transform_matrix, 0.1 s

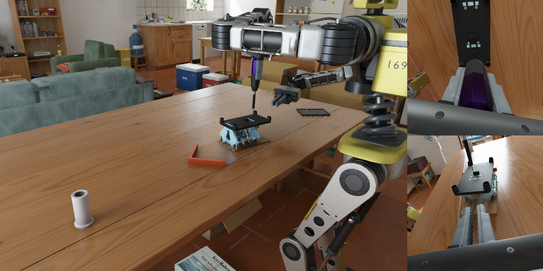R 414 -157 122, -1 96 -27, 100 1 -1, 9. L 415 10 269, 1 0 -100, 86 -51 1, 32. Base. Camera -271 1029 520, 63 -67 -38, -73 -69 1
right matrix: 0.008 1.000 -0.011 0.414 0.269 0.009 0.963 -0.157 0.963 -0.011 -0.269 0.122; gripper: 0.009
left matrix: 0.506 0.862 0.011 0.415 0.862 -0.506 0.004 0.010 0.009 0.007 -1.000 0.269; gripper: 0.032
base: 0.000 0.000 0.000

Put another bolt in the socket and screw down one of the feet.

right matrix: 0.013 1.000 -0.007 0.406 0.380 0.002 0.925 -0.210 0.925 -0.014 -0.379 0.111
left matrix: 0.506 0.862 0.009 0.409 0.862 -0.506 0.005 0.062 0.009 0.005 -1.000 0.271; gripper: 0.022
